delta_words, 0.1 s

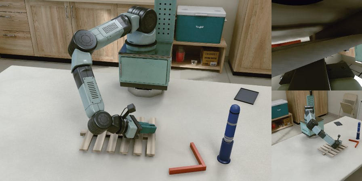R 73 633 855, 88 35 33, -35 0 93, 6. Camera 682, 1 47 88, 100 -1 0

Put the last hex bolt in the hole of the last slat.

R left 1 down 1 close 6
